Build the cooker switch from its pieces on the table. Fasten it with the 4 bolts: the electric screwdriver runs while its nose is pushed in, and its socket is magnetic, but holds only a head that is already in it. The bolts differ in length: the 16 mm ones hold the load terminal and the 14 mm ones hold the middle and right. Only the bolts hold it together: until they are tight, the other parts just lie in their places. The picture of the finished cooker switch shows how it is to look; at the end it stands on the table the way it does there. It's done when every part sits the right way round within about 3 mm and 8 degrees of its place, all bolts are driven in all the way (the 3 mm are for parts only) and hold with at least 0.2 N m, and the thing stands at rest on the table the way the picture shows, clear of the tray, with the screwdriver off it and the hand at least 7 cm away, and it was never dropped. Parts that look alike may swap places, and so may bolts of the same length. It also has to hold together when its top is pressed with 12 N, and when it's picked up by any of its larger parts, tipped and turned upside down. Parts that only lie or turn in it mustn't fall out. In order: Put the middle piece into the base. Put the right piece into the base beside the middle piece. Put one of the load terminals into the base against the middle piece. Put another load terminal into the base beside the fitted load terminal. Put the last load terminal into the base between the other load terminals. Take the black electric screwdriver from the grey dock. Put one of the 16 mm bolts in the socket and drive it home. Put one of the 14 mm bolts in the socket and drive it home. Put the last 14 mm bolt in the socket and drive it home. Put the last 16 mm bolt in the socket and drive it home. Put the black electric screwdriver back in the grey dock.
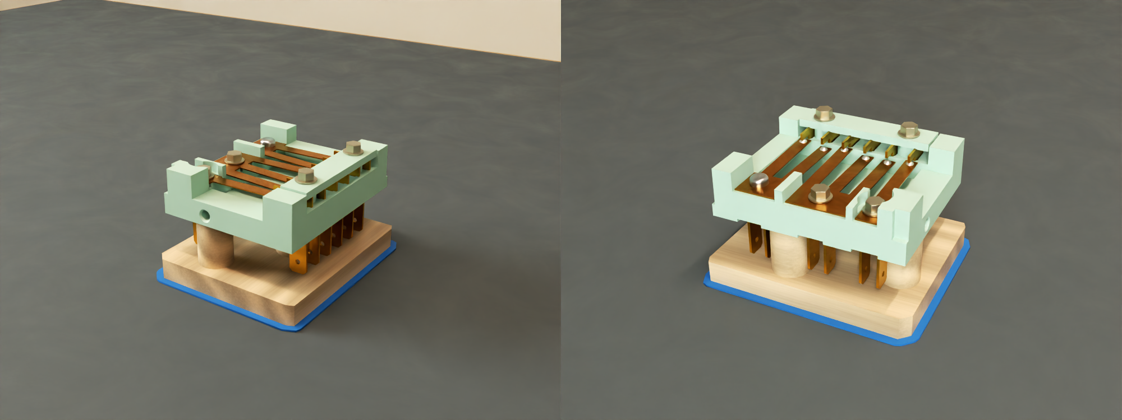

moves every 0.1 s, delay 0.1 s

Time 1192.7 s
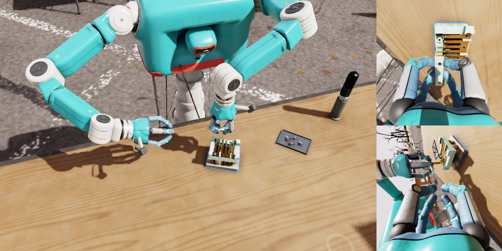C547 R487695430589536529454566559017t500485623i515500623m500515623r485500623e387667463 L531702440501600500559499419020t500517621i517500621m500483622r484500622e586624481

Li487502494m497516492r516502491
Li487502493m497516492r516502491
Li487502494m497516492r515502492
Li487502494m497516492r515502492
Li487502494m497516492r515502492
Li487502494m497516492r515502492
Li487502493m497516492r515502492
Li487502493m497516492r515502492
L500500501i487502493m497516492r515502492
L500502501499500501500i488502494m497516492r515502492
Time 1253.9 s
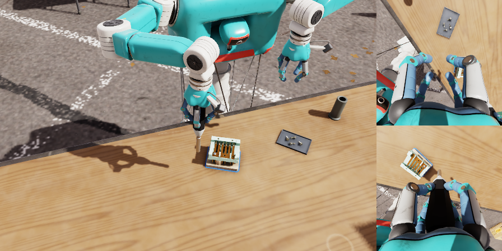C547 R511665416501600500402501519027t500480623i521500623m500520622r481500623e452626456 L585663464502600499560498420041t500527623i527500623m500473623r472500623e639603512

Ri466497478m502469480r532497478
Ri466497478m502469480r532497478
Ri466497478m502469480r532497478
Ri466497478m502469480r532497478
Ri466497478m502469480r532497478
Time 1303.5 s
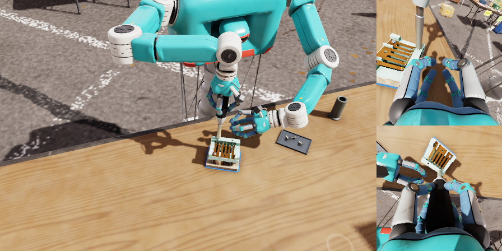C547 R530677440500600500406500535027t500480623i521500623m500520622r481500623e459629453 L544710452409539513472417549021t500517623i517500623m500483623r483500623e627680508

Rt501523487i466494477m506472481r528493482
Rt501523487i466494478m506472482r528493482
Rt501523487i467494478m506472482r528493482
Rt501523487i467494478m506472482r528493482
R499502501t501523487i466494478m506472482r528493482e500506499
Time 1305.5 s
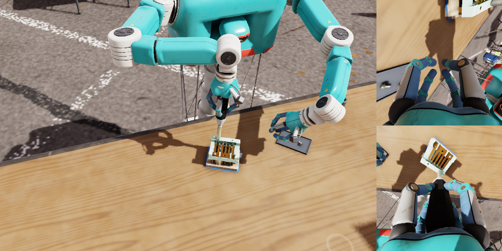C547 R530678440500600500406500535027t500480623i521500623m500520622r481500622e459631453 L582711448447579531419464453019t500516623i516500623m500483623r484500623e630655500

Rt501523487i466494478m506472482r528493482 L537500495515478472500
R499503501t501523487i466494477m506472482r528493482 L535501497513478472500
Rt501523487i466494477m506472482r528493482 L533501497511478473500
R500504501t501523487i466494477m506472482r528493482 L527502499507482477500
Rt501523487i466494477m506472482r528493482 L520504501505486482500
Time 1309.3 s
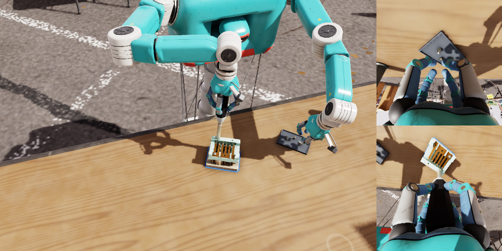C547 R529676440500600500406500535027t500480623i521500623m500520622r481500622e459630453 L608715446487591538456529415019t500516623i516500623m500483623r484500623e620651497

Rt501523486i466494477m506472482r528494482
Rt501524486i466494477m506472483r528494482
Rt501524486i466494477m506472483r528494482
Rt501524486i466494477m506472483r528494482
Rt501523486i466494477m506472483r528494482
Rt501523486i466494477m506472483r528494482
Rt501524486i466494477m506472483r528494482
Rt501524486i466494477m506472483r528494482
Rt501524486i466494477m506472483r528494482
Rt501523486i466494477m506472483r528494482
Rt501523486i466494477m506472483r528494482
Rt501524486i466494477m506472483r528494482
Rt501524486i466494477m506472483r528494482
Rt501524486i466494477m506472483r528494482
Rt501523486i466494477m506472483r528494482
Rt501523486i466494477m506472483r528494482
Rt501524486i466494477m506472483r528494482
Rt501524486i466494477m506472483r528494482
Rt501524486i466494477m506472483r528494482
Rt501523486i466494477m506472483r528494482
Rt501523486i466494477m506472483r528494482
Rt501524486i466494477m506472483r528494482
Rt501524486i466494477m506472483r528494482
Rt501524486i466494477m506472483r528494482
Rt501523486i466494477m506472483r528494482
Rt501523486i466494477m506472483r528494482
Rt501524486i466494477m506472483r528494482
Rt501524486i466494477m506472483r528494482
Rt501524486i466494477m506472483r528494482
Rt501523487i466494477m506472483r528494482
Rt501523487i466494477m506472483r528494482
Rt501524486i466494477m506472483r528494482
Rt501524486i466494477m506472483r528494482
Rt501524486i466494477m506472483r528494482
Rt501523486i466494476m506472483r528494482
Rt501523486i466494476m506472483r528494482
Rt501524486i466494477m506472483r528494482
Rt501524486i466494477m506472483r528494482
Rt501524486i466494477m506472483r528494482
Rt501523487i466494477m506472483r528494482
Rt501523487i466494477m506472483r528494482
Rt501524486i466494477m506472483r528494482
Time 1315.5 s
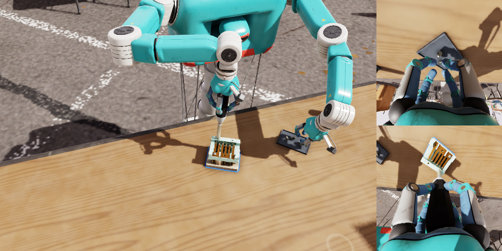C547 R530676440500600500406500535027t500480623i521500623m500520622r481500622e459630453 L607721449484591537463529412019t500516623i516500623m500483623r484500623e626652498

Rt501524486i466494477m506472483r528494482 L498511507
Rt501524486i466495476m506472483r528494482 L499505503
Rt501523486i465495476m506472483r528494482 L499502502
Rt501523486i466495476m506472483r528494482
Rt501524486i466494477m506472483r528494482
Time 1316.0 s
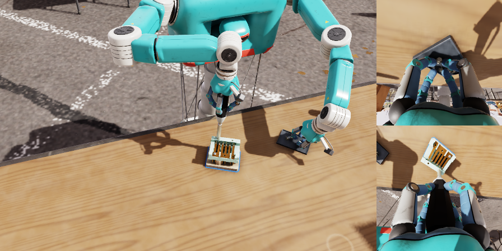C547 R530676440500600500406500535027t500480623i521500623m500520622r481500622e459630453 L606726451482591536466529410019t500515623i516500623m500483623r484500623e629654499

Rt501524486i466494477m506472483r528494482 Lt500501501
Rt501524486i466495476m506472483r528494482 L499500501t500496501i495500500m500505500r505500500
Rt501523486i465495476m506472483r528494482 L499501500
Rt501523486i466495476m506472483r529494482 L500501500t500496500i495500500m500506500r505500500
Rt501524486i466495477m506472483r529494482 L501502500t500495500i495500500m500506500r505500500
Rt501524486i466495477m506472483r529494482 L501502499i495500500m500506500r505500500
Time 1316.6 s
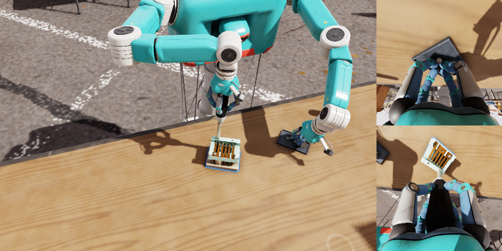C547 R529676440500600500406500535027t500480623i521500623m500520622r481500622e459630453 L606727450482591536467529410008t500510623i511500623m500488624r488500623e628655499

Rt501524486i466495477m506472483r528494482 Lt500496501m500506500r505500500
Rt501523486i466495476m506472483r528494482 L500502500t500496500i495500500m500506499r506500499
Rt501523486i465495476m506472483r529494482 Lt500496500i494500500m500506499r507500499
Rt501524486i466495476m506472483r529494482 Lt500494497i491500496m500510495r510500495
Rt501524486i466495477m506472483r529494482 Lt500485490i478500485m500524484r523500485
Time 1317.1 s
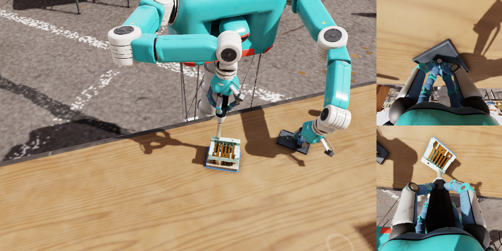C547 R529676440500600500406500535027t500480623i521500623m500520622r481500622e459630453 L606727450482591536467529410000t500506624i508500624m500493625r492500625e626656499

Rt501524486i466495477m506472483r529494482 L499502502t500476482i468500472m500534471r533500472
R500497500t501523486i466495477m506472483r529494482 L499499502t500476481i466500470m500536468r535500469
Rt501523486i466495476m506472483r529494482 L499496502r534500470
Rt501524486i466495476m506472483r529494482 L500492501
Rt501524486i466495477m506472483r529494482 L500488501t500476482m500534470
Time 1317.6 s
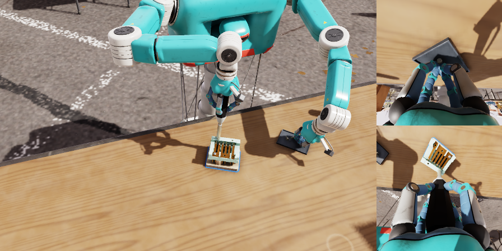C547 R530676440500600500406500535027t500480623i521500623m500520622r481500622e459630453 L606726450482591536467529410000t500505623i506500623m500495624r494500623e627655499

Rt501524486i466495477m506472483r529494482 L500484501
Rt501523486i466495476m506472483r529494482 L500486501
Rt501523486i466495476m506472483r529494482
Rt501524486i466495477m506472483r529494482
Rt501524486i466495477m506472483r529494482 L500498501
Rt501524486i466495477m506472483r529494482
Rt501523486i465495476m506472483r529494482
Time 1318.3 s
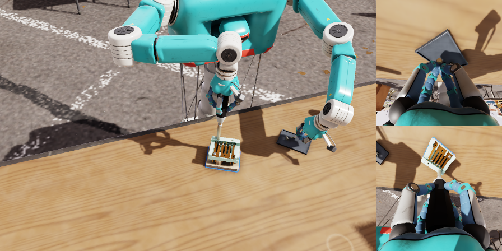C547 R530676440500600500406500535027t500480623i521500623m500520622r481500622e459630453 L607721450482591536466529410000t500505623i506500623m500495624r494500623e630651499

Rt501523486i465495476m506472483r529494482
Rt501524486i466495477m506472483r529494482
Rt501524486i466495477m506472483r529494482
Rt501524486i466495477m506472483r529494482
Rt501523486i465495476m506472483r529494482
Rt501523486i465495476m506472483r529494482
Rt501524486i466495477m506472483r529494482
Rt501524486i466495477m506472483r529494482
Rt501524486i466495477m506472483r529494482
Rt501523486i465495476m506472483r529494482
Rt501523486i465495476m506472483r529494482
Rt501524486i466495477m506472483r529494482
Rt501524486i466495477m506472483r529494482
Rt501524486i466495477m506472483r529494482
Rt501523486i465495476m506472483r529494482
Rt501523486i465495476m506472483r529494482
Rt501524486i466495477m506472483r529494482
Rt501524486i466495477m506472483r529494482
Rt501524486i466495477m506472483r529494482
Rt501524486i465495476m506472483r529494482
Rt501523486i465495476m506472483r529494482
Rt501523486i466495476m506472483r529494481
Rt501524486i466495477m506472483r529494482
Rt501524486i466495477m506472483r529494482
Rt501524486i466495476m506472483r529494482
Rt501523486i465495476m506472483r529494482
Rt501523486i465495476m506472483r529494482
Rt501524486i466495477m506472483r529494482
Rt501524486i466495477m506472483r529494482
Rt501524486i466495476m506472483r529494481
Rt501524486i465495476m506472483r529494482
Rt501523486i465495476m506472483r529494482
R500495501t501523486i466495476m506472483r529494481 L498498501499501502500
R502492501500500499500t501524486i466495477m506472483r529494482 L495496501497504504500
R508487501501500496500t501524486i466495477m506472483r529494482 L491495500494509507500
R516481499503500491500t501524486i465495476m506472483r529494482 L486493498490515512500e514493503
R524477498504500487500t501523486i465495476m506472483r529494482e507499499 L481492498486520515500
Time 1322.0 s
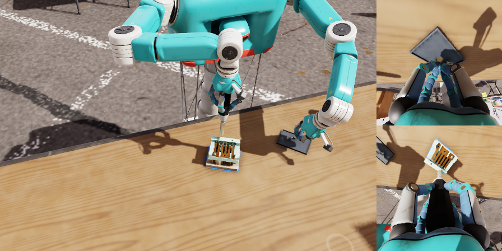C547 R532673440504600502406503535027t500480623i521500623m500520622r481500622e459629453 L603720450478592532455520413000t500505623i506500623m500495624r494500623e632651500

R531477497505500484500t501523486i466495476m506472483r529494481 L478490497482524517500
R532480498505500484500t501524486i466495477m506472483r529494482 L476488497480526518500
R526489499504500487500t501524486i466495477m506472483r529494482 L475489497479526517500
R518496499503500491500t501524486i465495476m506472483r529494482 L475489496477525515500
R510499501501500495500t501524486i465495476m506472483r529495482 L475489497475525514500
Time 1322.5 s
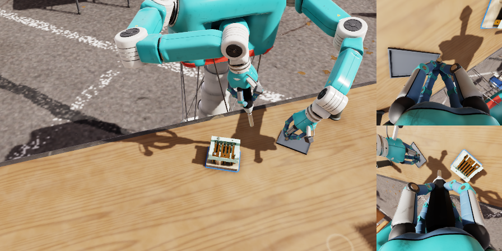C547 R548664438530595510410524537027t500480623i521500623m500520622r481500622e464631452 L590715447460590514421473444000t500505623i506500623m500495624r494500623e641649503

R504500502t501524486i466495476m506472483r529495481 L475489497474525512500
Rt501524486i466495477m506472483r529495482 L475489498473524511500
Rt501524486i466495477m506472483r529495482 L475490497472524509500
Rt501524486i466495476m506472483r529495481 L476490497471523507500
Rt501524486i465495476m506472483r529495482 L477490497472521506500
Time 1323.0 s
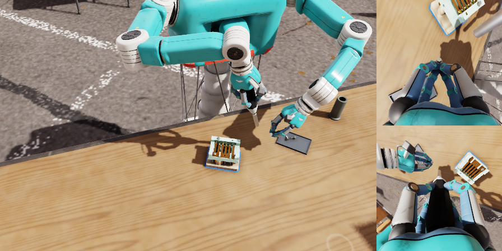C547 R550665438532594511411526537027t500480623i521500623m500520622r481500622e465632452 L576710444443582492418444506000t500505623i506500623m500495624r494500623e647653507

Rt501524486i466495476m506472483r529495481 L480492497475518505500
Rt501524486i466495477m506472483r529495482 L484494498480513503500
Rt501524486i466495477m506472483r529495482 L489494499486509501500
Rt501524486i466495476m506472483r529495481 L494496500492505501500
Rt501524486i465495476m506472483r529495482 L497498501497502501500
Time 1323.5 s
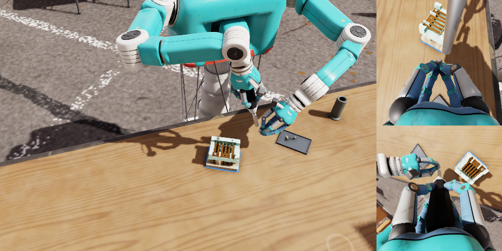C547 R550665438532594511411526537027t500480623i521500623m500520622r481500622e465632452 L567706442435573479428450548000t500505623i506500623m500495624r494500623e648658509

Rt501524486i466495476m506472483r529495481
Rt501524486i466495477m506472483r529495482
Rt501524486i466495477m506472483r529495482
Rt501524486i466495476m506472483r529495481
Rt501524486i465495476m506472483r529495482
Rt501524486i466495476m506472483r529495481
Rt501524486i466495476m506472483r529495481
Rt501524486i466495477m506472483r529495482
Rt501524486i466495476m506472483r529495481
Rt501524486i466495476m506472483r529495481
Rt501524486i466495476m506472483r529495481
Rt501524486i466495476m506472483r529495481
Rt501524486i466495476m506472483r529495481
Rt501524486i466495476m506472483r529495481
Rt501524486i466495476m506472483r529495481
Rt501524486i466495476m506472483r529495481
Rt501524486i466495476m506472483r529495481
Rt501524486i466495476m506472483r529495481
Rt501524486i466495476m506472483r529495481
Rt501524486i466495476m506472483r529495481
Rt501524486i466495476m506472483r529495481
Rt501524486i466495476m506472483r529495481
Rt501524486i466495476m506472483r529495481
Rt501524486i466495476m506472483r529495481
Rt501524486i466495476m506472483r529495481
Rt501524486i466495476m506472483r529495481
Rt501524486i466495476m506472483r529495481
Rt501524486i466495476m506472483r529495481
Rt501524486i466495476m506472483r529495481
Rt501524486i466495476m506472483r529495481
Rt501524486i466495476m506472483r529495481
Rt501524486i466495476m506472483r529495481
Rt501524486i466495476m506472483r529495481
Rt501524486i466495476m506472483r529495481
Rt501524486i466495476m506472483r529495481
Rt501524486i466495476m506472483r529495481
Rt501524486i466495476m506472483r529495481
Rt501524486i466495476m506472483r529495481
Rt501524486i466495476m506472483r529495481
Rt501524486i466495476m506472483r529495481
Rt501524486i466495476m506472483r529495481
Rt501524486i466495476m506472483r529495481
Rt501524486i466495476m506472483r529495481
Rt501524486i466495476m506472483r529495481
Rt501524486i466495476m506472483r529495481
Rt501524486i466495476m506472483r529495481
Rt501524486i466495476m506472483r529495481
Rt501524486i466495476m506472483r529495481
Rt501524486i466495476m506472483r529495481
Rt501524486i466495476m506472483r529495481
Rt501524486i466495476m506472483r529495481
Rt501524486i466496476m506472483r529495481
Rt501524486i466496476m506472483r529495481
R501499500t501524486i466496476m506472483r529495481
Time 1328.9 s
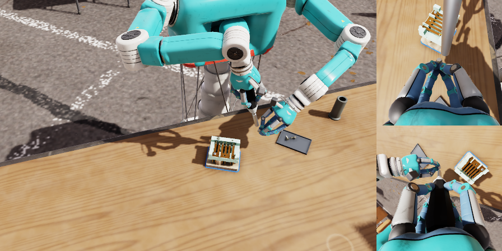C547 R550665438532594511411526537027t500480623i521500623m500520622r481500622e465632452 L567707442434572479429450549000t500505623i506500623m500495624r494500623e648659509

R502501499t501524486i466496476m506472483r529495481
R503504498t501524486i466496476m506472483r529495481
R504506498t501524486i466496476m506472483r529495481
R504506498t501524486i466496476m506472483r529495481
R502503500t501524486i466496476m506472483r529495481 L500497501
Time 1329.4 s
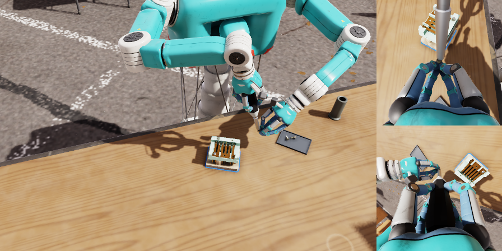C547 R551668437532594511411526537027t500480623i521500623m500520622r481500622e466633452 L567707442434572479429450549000t500505623i506500623m500495624r494500623e648659509

R501500501t501524486i466496476m506472483r529495481
R500499501t501524486i466496476m506472483r529495481
R500499501t501524486i466496476m506472483r529495481
R500499501t501524486i466496476m506472483r529495481
R500499501498492499500t501524486i466496476m506472483r529495481
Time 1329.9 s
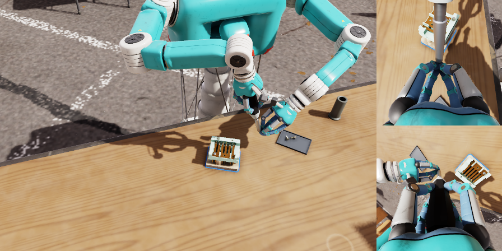C547 R552670437532594511411526537027t500480623i521500623m500520622r481500622e467634451 L567706442434572479429450549000t500505623i506500623m500495624r494500623e648658509

R500499501493478497500t501524486i466496476m506472483r529495481
R500499501489469496500t501523486i466496477m506472483r529495481
R499499501488466496500t501524486i466496477m506472483r529495481 Li467500471
R499498502488466496500t501524486i466496477m506472484r529495482
R500498502488465496500t501524486i466496476m506472483r529495481
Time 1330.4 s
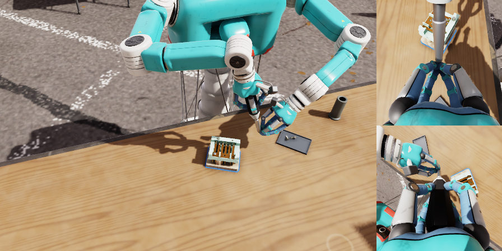C547 R552670436532594511407534487027t500480623i521500623m500520622r481500622e467636451 L567706442434572479429450549000t500505623i506500623m500495624r494500623e648658509

R500498501488465496500t501524486i466496476m506472483r529495481
R499498501488466496500t501524486i466496477m506472483r529495482
R499497501t501524486i466496476m506472483r529495481
R500497501503509501500t501524486i465496476m506472483r529495481
R500497501510528503500t501524486i465496476m506472483r529495481
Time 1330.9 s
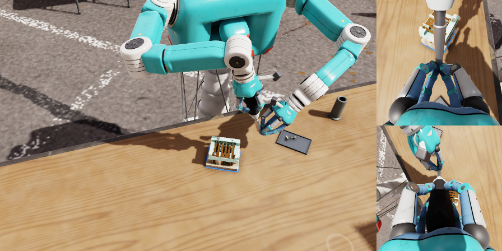C547 R552670436532594511427532439027t500480623i521500623m500520622r481500622e467638451 L567706442434572478429450549000t500505623i506500623m500495624r494500623e648658509

R500497501512534504500t501524486i466496476m506472483r529495481
R499497501511535504500t501524486i466496477m506471483r529495482
R500496501511535504500t501524486i466496477m506471483r529495482
R500496501511535504500t501524486i465496476m506471483r529495481 L500499501
R500497501512535504500t501524486i465496476m506471483r529495482
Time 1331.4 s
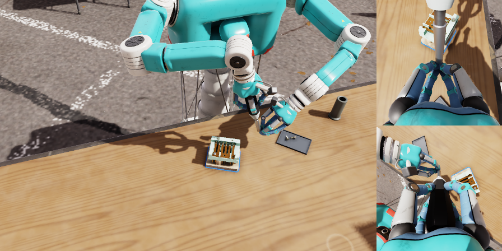C547 R552670436532594511405532505027t500480623i521500623m500521622r481500623e467636451 L567706442434572479429449549000t500505623i506500623m500495624r494500623e648658509

R499497502509527503500t501524485i465496476m506471483r529495481
R499497501504513501500t501524486i466496477m506471483r529495482
Rt501524486i466496477m506471483r529495482
Rt501524486i466496477m506471483r529496482
Rt501524485i465496476m506471482r529496481
Rt501524485i465496476m506471482r529496481
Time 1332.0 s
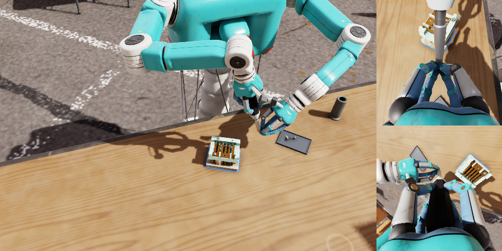C547 R552670437532594511411526537027t500480622i521500623m500521622r481500622e467635451 L567706442434572479429449549000t500505623i506500623m500495624r494500623e648658509

Rt501524485i466496476m506471482r529496481
Rt501524486i466496477m506471483r529496482
Rt501524486i466496476m506471482r529496481
Rt501524486i466496476m506471482r529496481
Rt501524486i466496476m506471482r529496481 L499500501
Rt501524486i466496476m506471482r529496481 Lt500481486i472500477m500529476r528500477
Rt501524486i466496477m506471483r529496482 L500499501t500495494i489500490m500511490r512500490
Rt501524486i466496477m506471483r529496482 Lt500509499i507500498m500493498r494500498
Rt501524486i465496476m506471482r529496481 Lt500512501i511500500m500488500r489500500
Rt501524486i465496476m506471482r529496481 Lt500511502m500489501
Rt501523486i466496476m506471482r529496481
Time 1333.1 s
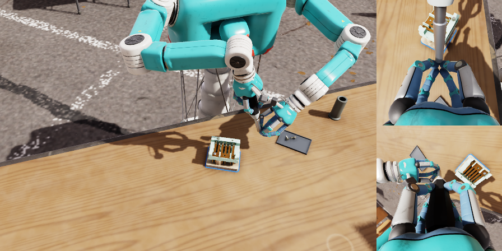C547 R552670437532594511411527537027t500480622i521500623m500521622r481500622e467635451 L567707442434572479429449549012t500513623i512500622m500488622r488500622e648659509

Rt501523486i466496477m506471482r529496481
R500497502t501524486i466496477m506471482r529496481
Rt501524486i466496476m506471482r529496481 L501497501
Rt501524486i466496476m506471482r529496481 L504496502
Rt501523486i466496476m506471482r529496481 L508498504
Rt501523486i466496476m506471482r529496481 L512502506
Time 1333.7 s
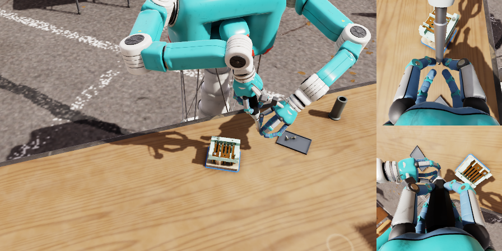C547 R552670437532594511411527537027t500480622i521500623m500521622r481500622e467635451 L568706442434572479429450549021t500517623i517500623m500483623r483500623e649658509

Rt501524486i466496476m506471482r529496481 L513507506
Rt501524486i466496477m506471482r529496481 L513510506
Rt501524486i466496476m506471482r529496481 L510510504
Rt501523486i466496476m506471482r529496481 L507509503
Rt501523486i466496476m506471482r529496481 L504505502
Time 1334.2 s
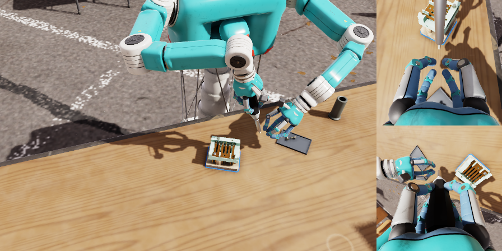C547 R552670437532594511411527537027t500480622i521500623m500521622r481500622e467635451 L574710445434572479429449549021t500517623i517500623m500483623r483500623e653661513

Rt501524486i466496476m506471482r529496481
Rt501524486i466496477m506471482r529496481
Rt501524486i466496476m506471482r529496481
Rt501523486i466496476m506471482r529496481
Rt501523486i466496476m506471482r529496481
Rt501524486i466496477m506471482r529496481
Rt501524486i466496477m506471482r529496481
Rt501524486i466496476m506471482r529496481
Rt501523486i466496476m506471482r529496481
Rt501523486i466496476m506471482r529496481
Rt501524486i466496477m506471482r529496481
Rt501524486i466496477m506471482r529496481
Rt501524486i466496476m506471482r529496481
Rt501523486i466496476m506471482r529496481
Rt501523486i466496476m506471482r529496481
Rt501524486i466496477m506471482r529496481
Rt501524486i466496477m506471482r529496481
Rt501524486i466496476m506471482r529496481
Rt501523486i466496476m506471482r529496481
Rt501523486i466496476m506471482r529496481
Rt501524486i466496477m506471482r529496481
Rt501524486i466496477m506471482r529496481
Rt501524486i466496476m506471482r529496481
Rt501523486i466496476m506471482r529496481
Rt501523487i466497477m506471482r529496481
Rt501523486i466497477m506471482r529496481
Rt501524486i466497477m506471482r529496481
Rt501524486i466497476m506471482r529496481
Rt501524486i466497476m506470482r529496481
Rt501523487i466497477m506470482r529496481
Rt501523487i466497477m506470482r529496481
Rt501523487i466497477m506470482r529496481
Rt501524486i466497476m506471482r529496481
Rt501524486i466497476m506471482r529496481
Rt501524486i466497477m506470482r529496481
Rt501523487i466497477m506470482r529496481
Rt501523487i466497477m506470482r529496481
Rt501524486i466497476m506470482r529496481
Rt501524486i466497476m506470482r529496481
Rt501524486i466497477m506470482r529496481
Rt501523487i466497477m506470482r529496481
Rt501523487i466497477m506470482r529496481
Rt501524486i466497476m506470482r529496481
Rt501524486i466497477m506470482r529496481
Rt501524486i466497477m506470482r529496481
Rt501523487i466497477m506470482r529497481
Rt501523487i466497477m506470482r529497481
Rt501524487i466497477m506470482r529497481
Rt501524486i466497477m506470482r529497481
Rt501524486i466497477m506470482r529497481
Rt501524486i466497477m506470482r529497481
Rt501524486i466497477m506470482r529497481
Rt501524486i466497476m506470481r529497481
R496497499500500502500t501524486i466497476m506470481r529497481 L497500499499499502500
R492497495499500504500t501524486i466497477m506470482r530497481 L494501495498498505500
